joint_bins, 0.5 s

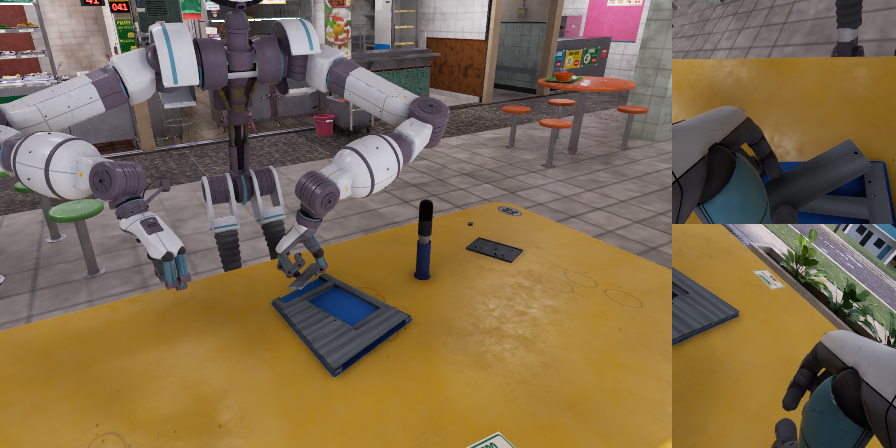R joints 52 73 -51 120 54 -51 29, 602 -333 930, 0 0 -100, 94 34 0, 2, tips 24 42 133, 27 75 135, 9 54 93. L joints 85 32 -94 104 83 -67 -60, 538 0 824, 21 21 -95, 60 74 30, 19, tips 25 -31 134, 25 -85 135, 9 -56 79. Torso joints 519. Base. Camera 1529 -368 1458, -83 38 -42, 43 90 -3

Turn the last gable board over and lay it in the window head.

128 128 128 128 128 128 128 4 128 128 128 128 128 128 128 128 128 132 110 120 108 158 94 63 9 128 128 128 128 128 128 128 128 128 128 128 128 128
